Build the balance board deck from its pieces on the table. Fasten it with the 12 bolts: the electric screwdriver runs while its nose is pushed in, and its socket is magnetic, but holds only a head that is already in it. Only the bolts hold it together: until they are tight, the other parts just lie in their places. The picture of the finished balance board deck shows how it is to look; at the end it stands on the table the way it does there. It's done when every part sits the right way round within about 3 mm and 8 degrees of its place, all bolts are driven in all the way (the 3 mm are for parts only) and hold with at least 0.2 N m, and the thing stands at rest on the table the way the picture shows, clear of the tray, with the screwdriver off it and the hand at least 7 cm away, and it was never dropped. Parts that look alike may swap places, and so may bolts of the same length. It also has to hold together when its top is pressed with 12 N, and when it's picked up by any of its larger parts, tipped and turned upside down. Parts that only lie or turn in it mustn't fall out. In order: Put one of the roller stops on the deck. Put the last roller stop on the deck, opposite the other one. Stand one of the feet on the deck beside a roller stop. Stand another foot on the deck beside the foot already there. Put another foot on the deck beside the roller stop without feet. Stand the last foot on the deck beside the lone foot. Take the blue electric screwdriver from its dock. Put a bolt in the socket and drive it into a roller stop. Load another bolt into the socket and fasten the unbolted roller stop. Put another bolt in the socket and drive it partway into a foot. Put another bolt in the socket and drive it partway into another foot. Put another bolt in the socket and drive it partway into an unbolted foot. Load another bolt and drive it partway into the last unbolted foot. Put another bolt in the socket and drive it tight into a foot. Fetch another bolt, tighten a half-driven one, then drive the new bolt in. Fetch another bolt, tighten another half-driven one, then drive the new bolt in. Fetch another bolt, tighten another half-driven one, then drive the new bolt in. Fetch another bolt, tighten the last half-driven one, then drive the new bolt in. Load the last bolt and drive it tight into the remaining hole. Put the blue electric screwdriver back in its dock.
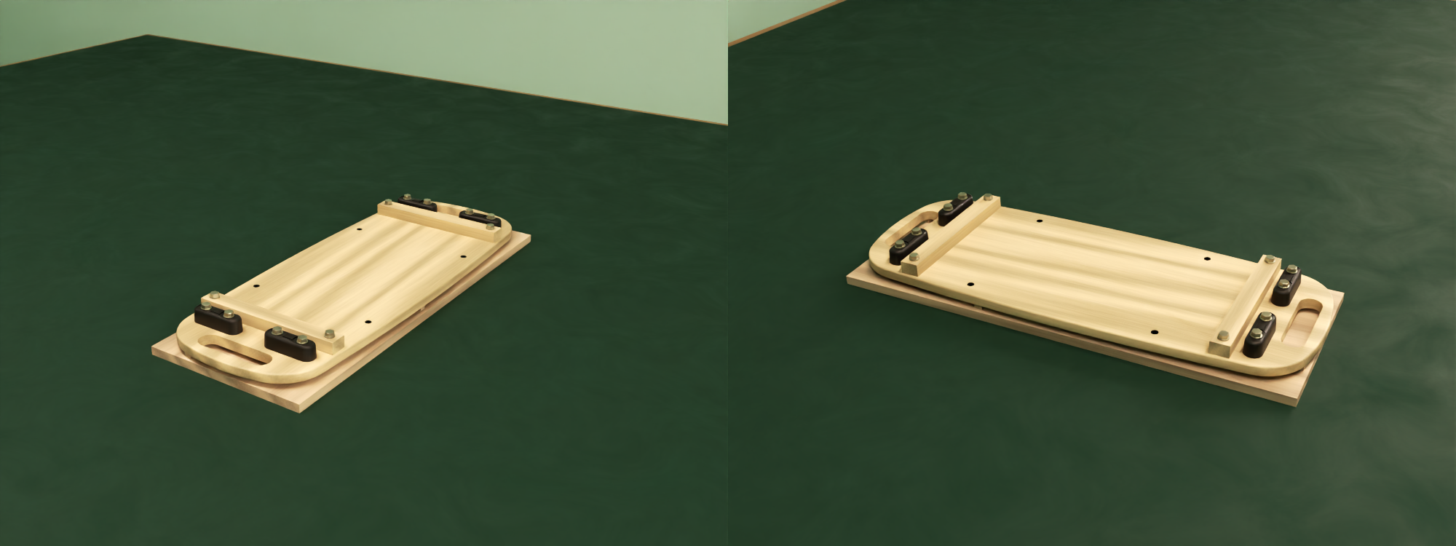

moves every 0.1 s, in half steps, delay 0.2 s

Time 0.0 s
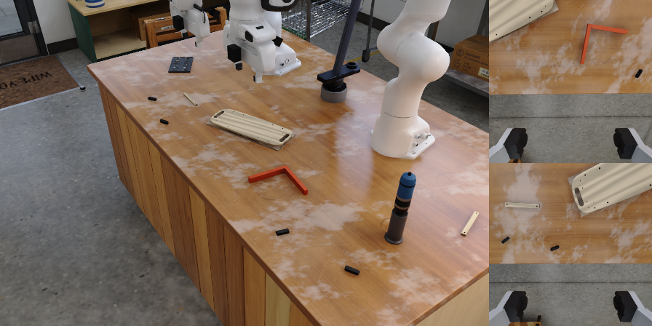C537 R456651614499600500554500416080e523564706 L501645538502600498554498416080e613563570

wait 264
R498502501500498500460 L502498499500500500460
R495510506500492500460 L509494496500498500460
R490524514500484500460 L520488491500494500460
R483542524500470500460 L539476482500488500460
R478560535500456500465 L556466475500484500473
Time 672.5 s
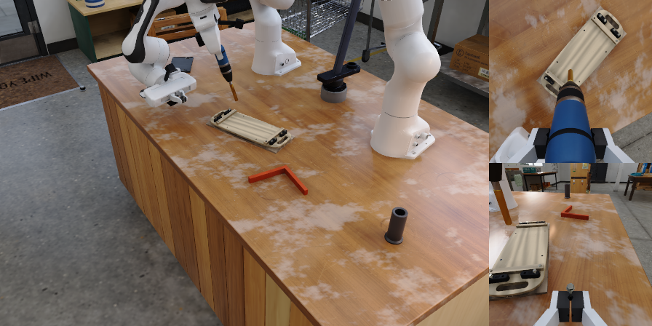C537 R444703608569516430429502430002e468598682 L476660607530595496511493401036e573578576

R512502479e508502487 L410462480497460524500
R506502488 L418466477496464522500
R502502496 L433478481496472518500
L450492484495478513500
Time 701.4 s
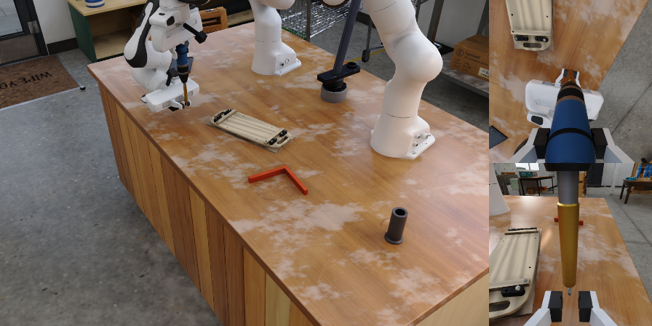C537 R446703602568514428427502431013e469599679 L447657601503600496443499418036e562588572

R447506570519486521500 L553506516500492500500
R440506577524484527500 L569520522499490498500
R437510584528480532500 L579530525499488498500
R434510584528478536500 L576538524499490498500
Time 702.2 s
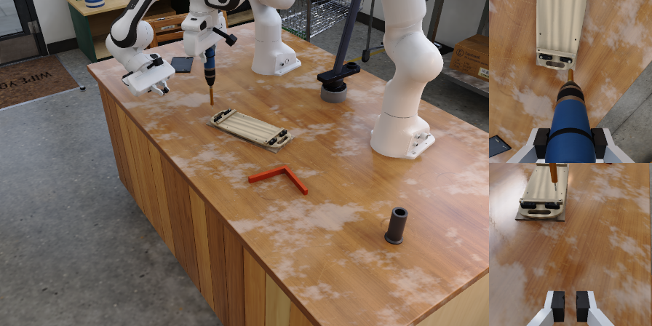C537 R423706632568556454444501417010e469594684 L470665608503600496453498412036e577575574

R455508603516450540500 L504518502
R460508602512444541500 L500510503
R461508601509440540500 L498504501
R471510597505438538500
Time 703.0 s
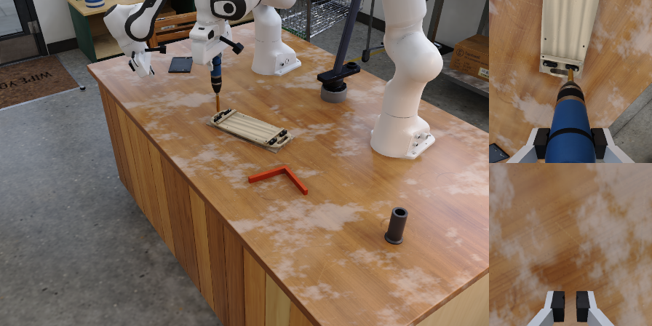C537 R406710674536593506516500401010e477585687 L473672610503600496454498411036e577575574

R511504571493428515500
R515506570491428511500
R518506570490428510500
R517504569489428508500
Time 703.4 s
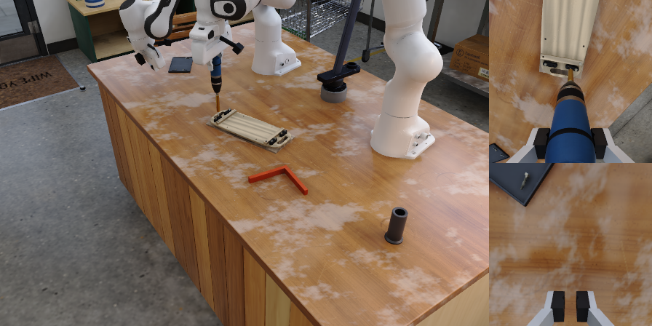C537 R407711690517597515564500423010e481579694 L473672610503600496454498411036e577575574

R517504566487428506500
R520504562489430505500
R524504561490430503500
R528504556491428501500
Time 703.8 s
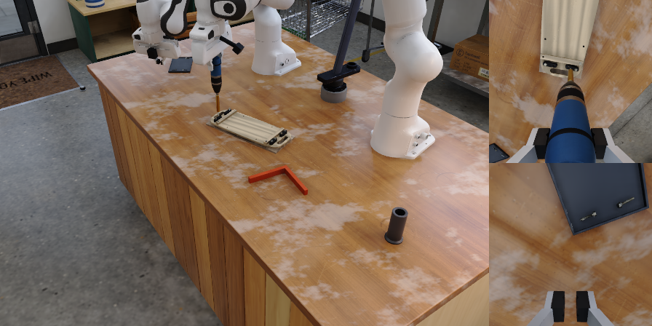C537 R410712705504599512595500469010e483575703 L473672610503600496454498411036e577575574

R532504556494428499500
R534504555496428498500
R532502556495428496500
R535504553495428496500
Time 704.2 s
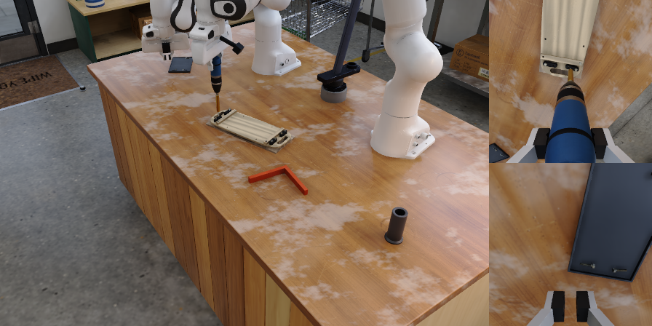C537 R416712718498600506597501524010e485572713 L473672610503600496454498411036e577575574

R537504552495428496500
R537504552498428497500
R533504553498428497500
R533504553498430494500
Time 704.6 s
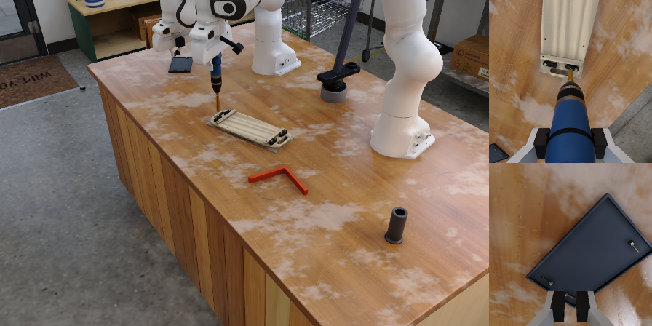C537 R424713730498600501570501571010e487570722 L473672610503600496454498411036e577575574

R531504551498434494500
R527510542499444496500e499502516
R520520532500458497500
R514526520500474497500
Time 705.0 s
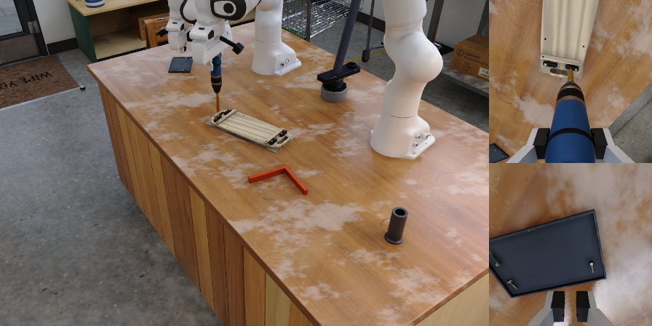C537 R430714741501600499523501597010e490569728 L473672610503600496454498411036e577575574

R508526511500488500500
R502522506500496500500
R500518503
Re491506509
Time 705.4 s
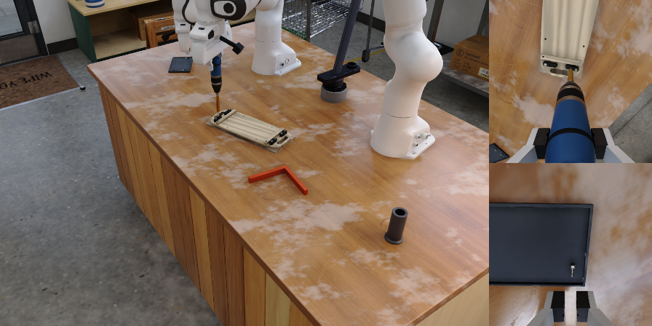C537 R433719746502600499501501600010e486572731 L473672610503600496454498411036e577575574

hold
hold
R502500499
hold
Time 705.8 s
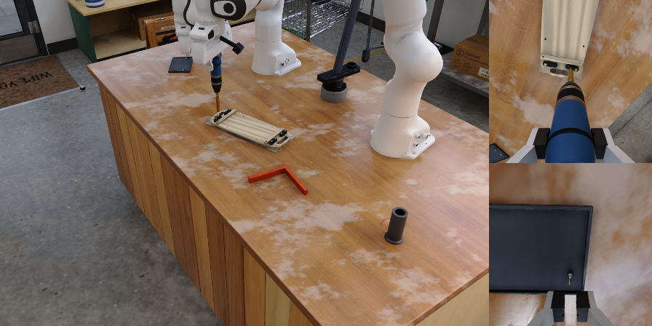C537 R433721747503600499501501600010e483573733 L473672610503600496454498411036e577575574

hold
hold
hold
hold
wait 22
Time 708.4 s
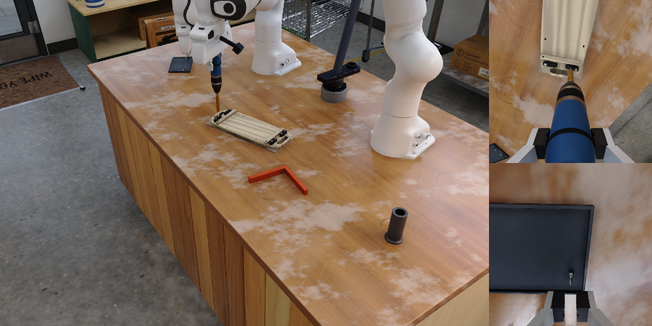C537 R433721747503600499501501600010e483573733 L473672610503600496454498411036e577575574

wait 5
L501500502
L505504504
L505506504
L503504505
L501504502
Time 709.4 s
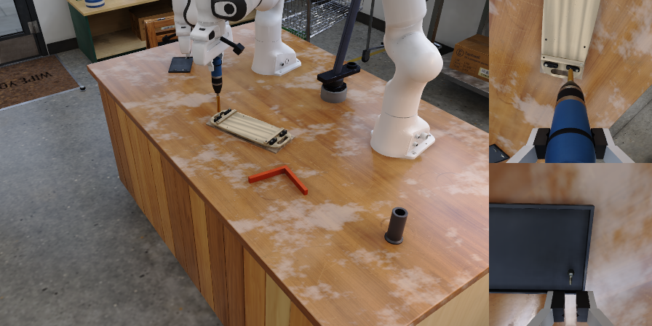C537 R433721747503600499501501600010e483573733 L474673610504600496454498411036e577575574

L501504502
L500504500
L498504501
hold
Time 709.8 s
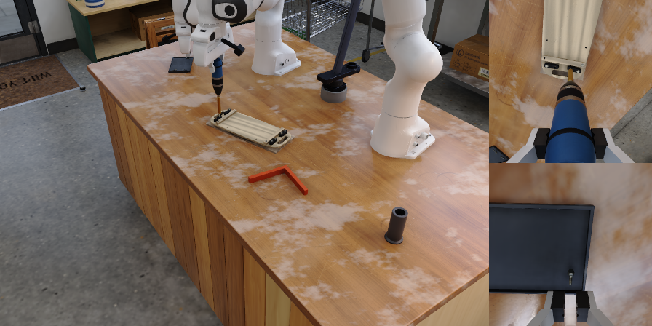C537 R433721747503600499501501600010e483573733 L474674611503600496454498411036e577576574

L498500501
L497500502
L498504501
L500504500
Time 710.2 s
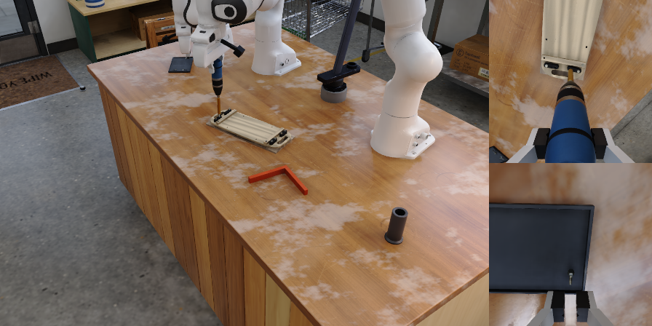C537 R433721747503600499501501600010e483573733 L474675611503600496454498411036e576576574

L500504500
hold
L500502500
hold
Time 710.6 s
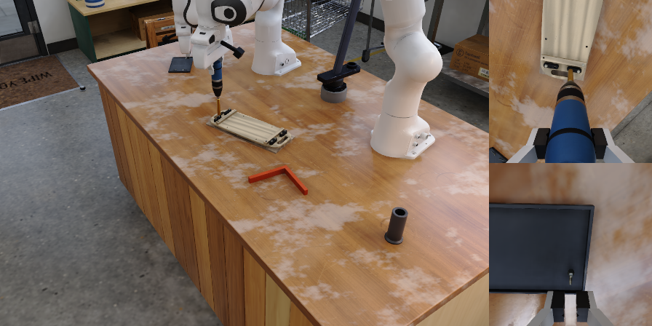C537 R433721747503600499501501600010e483573733 L474676611503600496454498411036e575576574

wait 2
L500502497
L502502499
L504500499
hold
L502500503
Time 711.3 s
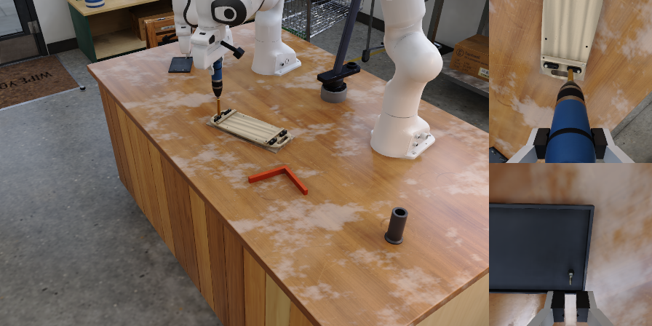C537 R433721747503600499501501600010e483573733 L474676611503600496454498411036e575576574

L500500503
L498500504
L497500500
hold
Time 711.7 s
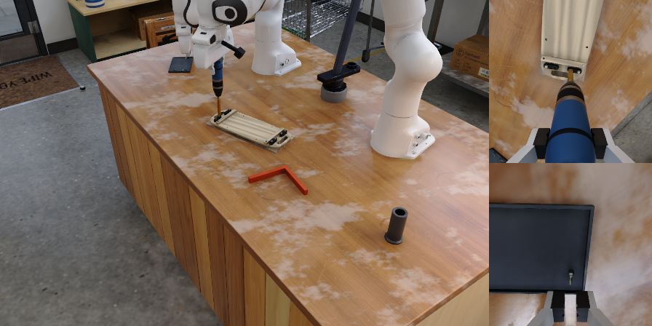C537 R433721747503600499501501600010e483573733 L474677611503600496454497411036e576576575

L499500498
hold
hold
hold
hold
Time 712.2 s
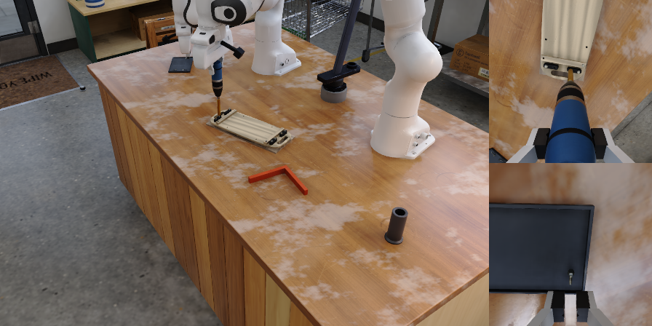C537 R433721747503600499501501600010e483573733 L474677611504600496454498411036e575576574

hold
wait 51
R497502500503500500505
R496506501507500500500
R493508500511500502497
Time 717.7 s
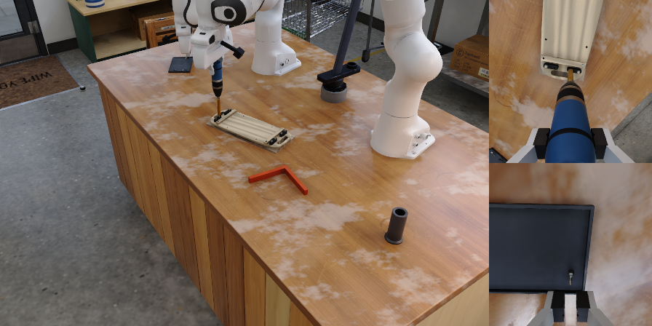C537 R433721747503600499501501600010e483573733 L474677611504600496454498411036e575576574

R490510500514500502500
R490512500512500504500
R493512500
R496508501503500500500
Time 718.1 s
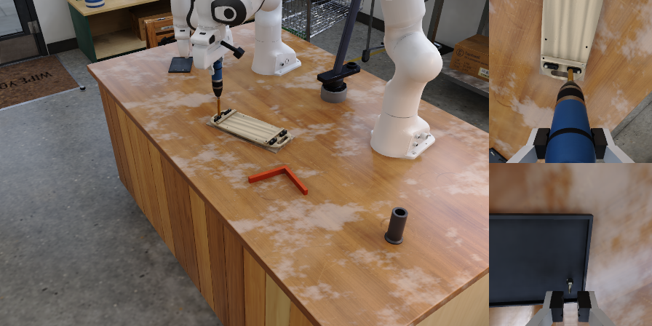C537 R432723746502600508501492600012e480575728 L474677611504600496454498411036e575576574

R498508501
R500506500
R502504499
hold
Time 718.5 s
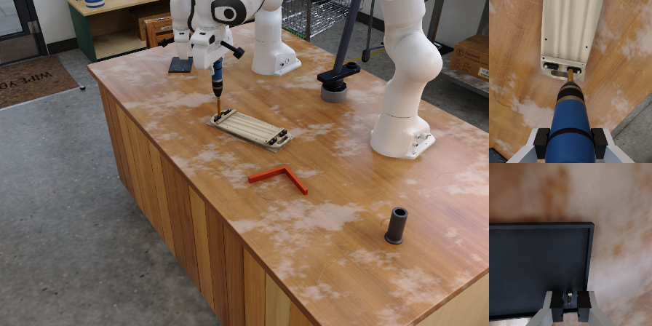C537 R431725747501600510501490600012e476577725 L474677611504600496454498411036e575576574

hold
R500502500500500500496
hold
hold
hold
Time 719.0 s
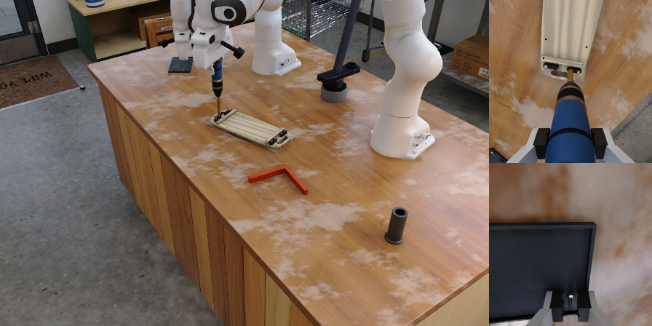C537 R431725747501600510501490600012e476577725 L474677611504600496454498411036e575576574

hold
R500500497
R499498496
R497498492
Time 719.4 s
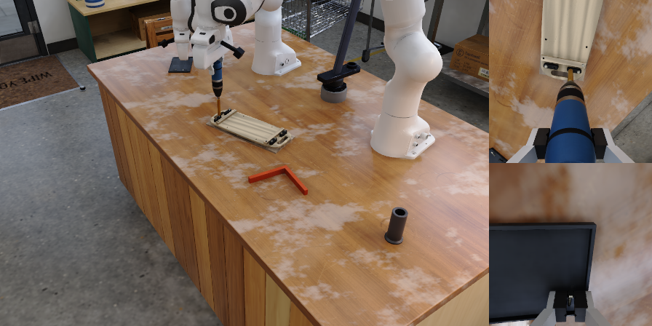C537 R431725747501600510501490600007e476577725 L474677611504600496454498411036e575576574

R494500492
R495500493
R498500494500500500503
hold
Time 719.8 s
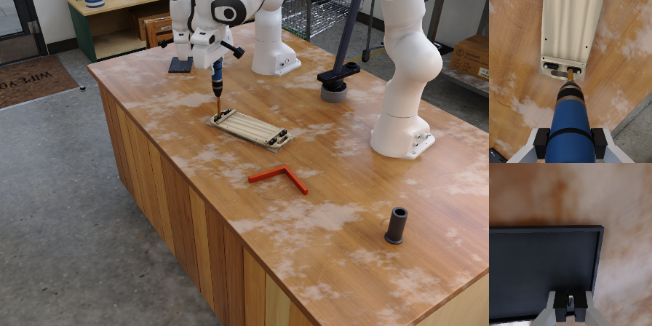C537 R430725745501600510501490600007e476577725 L474677611504600496454498411036e575576574

hold
R500498500
R500494500
R504488499494500499500
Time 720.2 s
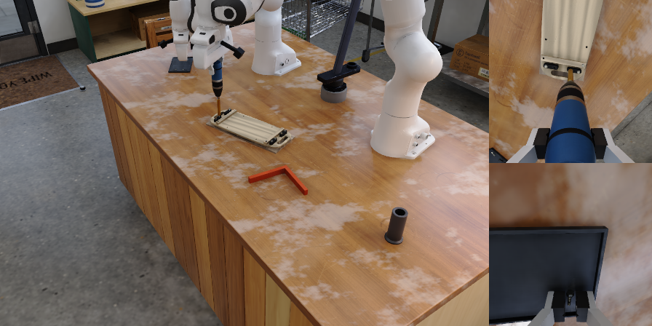C537 R430725744501600510501490600009e476577724 L474677611504600496454498411036e575576574

R510484500489500498500
R511482502486502498500
R510486500486500498500 L500500500
R506492501
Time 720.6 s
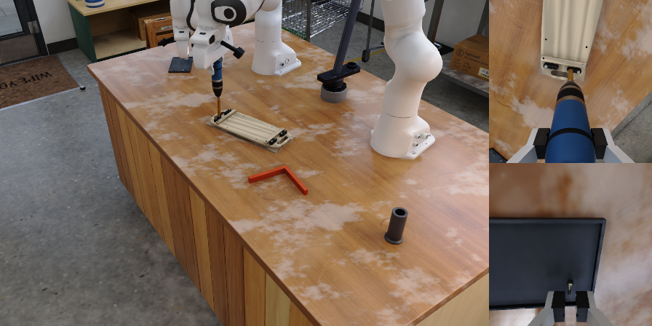C537 R432723744502600505501495600009e479575728 L474677611504600496454498411036e575576574

hold
hold
hold
hold
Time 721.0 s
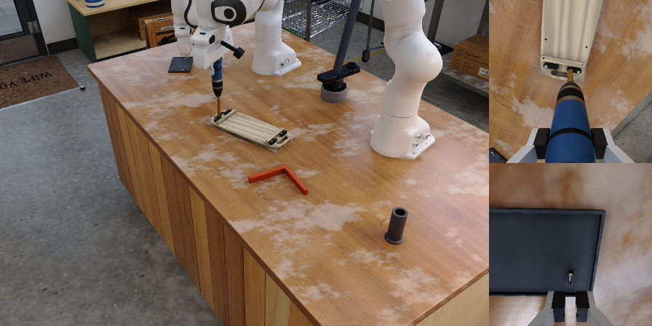C537 R433721744503600500501500600009e483573732 L474677611504600496454498411036e575576574

hold
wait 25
R502504499498504501500 L500502500
R502510499498506501500 L500504500
R500516500500506500500 L500506500
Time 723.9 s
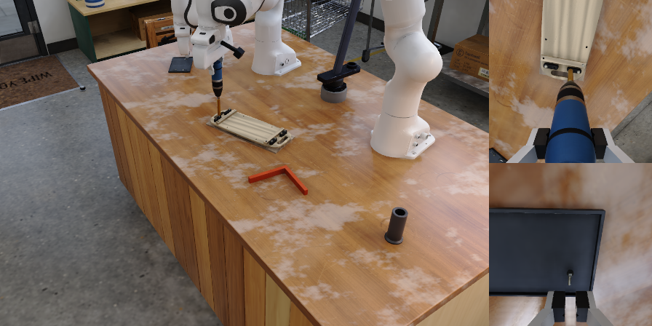C537 R433721744503600500501500600009e483573732 L474677611504600496454498411036e575576574

R498516501500506500500 L500508500
R502514499
R502510499500502500500
R500508500 L502506499
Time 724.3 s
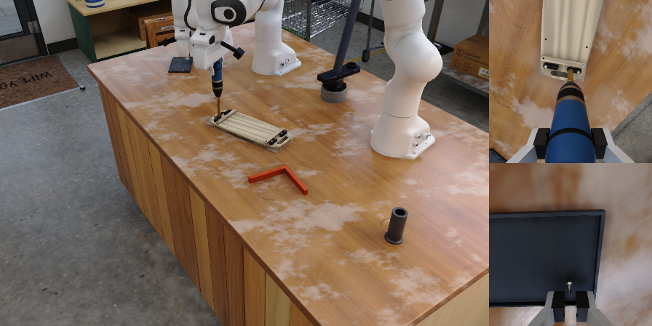C537 R433724744503600499506501600009e480575733 L474677611504600496454498411036e575577574

hold
R500502500
R499502498
L500506500
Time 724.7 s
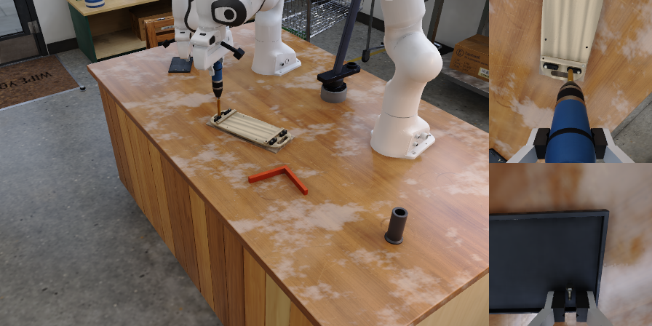C537 R433726744503600499506501600009e478576733 L474677611503600496454498411036e575577574

hold
L500508500
hold
hold
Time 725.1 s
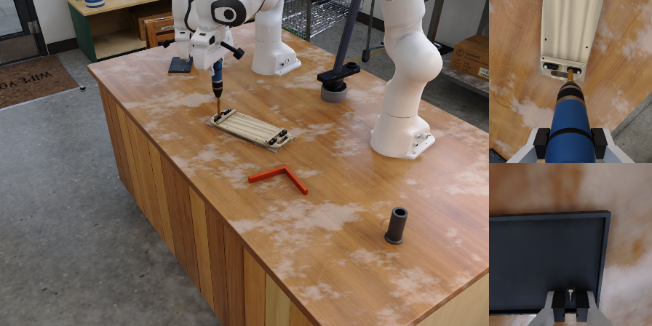C537 R433726744502600499506501600009e478577733 L474677611504600496454498411036e575577574

hold
hold
hold
hold
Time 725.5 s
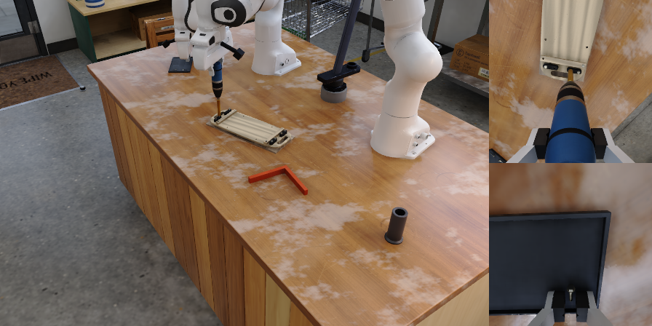C537 R433726744502600499506501600009e478577733 L474678611504600496454498411036e575577574

L500508500
hold
hold
hold
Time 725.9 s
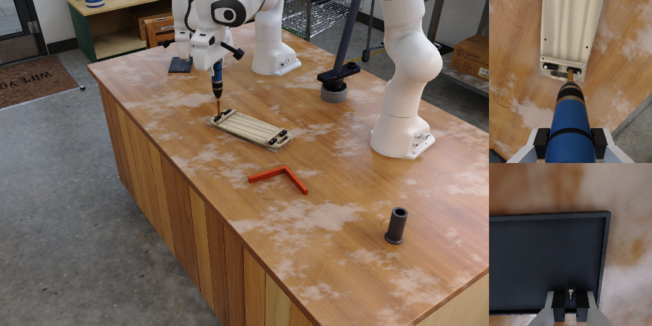C537 R433726744502600499506501600009e478577733 L474678611504600496454498411036e575577574

hold
L502504499
L502500499
L502496499
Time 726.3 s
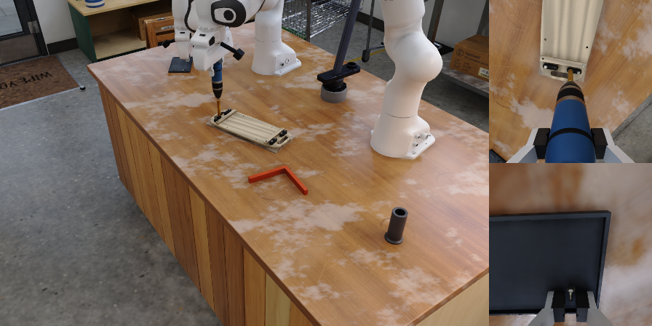C537 R433726744502600499506501600009e478577733 L474678611504600496454498411036e575577574

L500496500
L500496500
hold
hold
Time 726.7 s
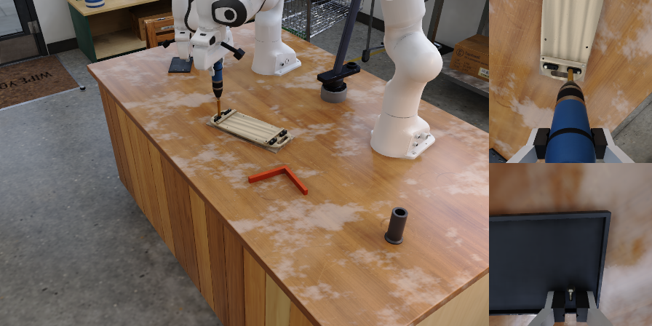C537 R433726744502600499506501600009e478577733 L474677611503600496454498411036e575576574

hold
hold
hold
hold
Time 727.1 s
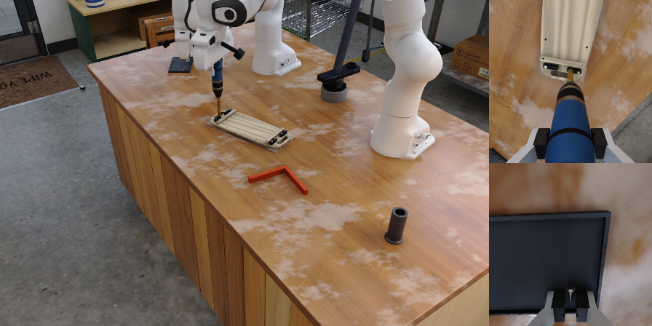C537 R433726744502600499506501600009e478577733 L474677611503600496454498411036e575576574

hold
hold
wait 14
R500500500500500500497
L500498500
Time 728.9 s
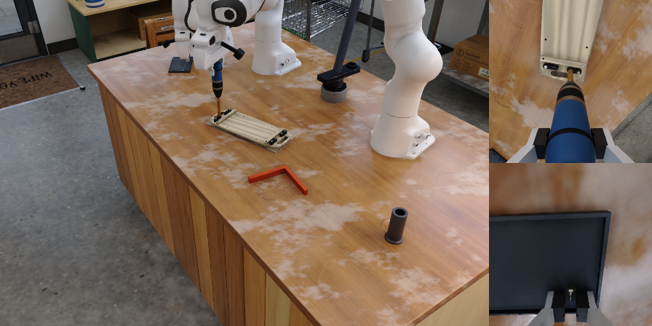C537 R433726744502600499506501600009e478577733 L474677611503600496454498411036e575577574

R500500500500500500495 L500500500
L500502500
L500504500
L500506500
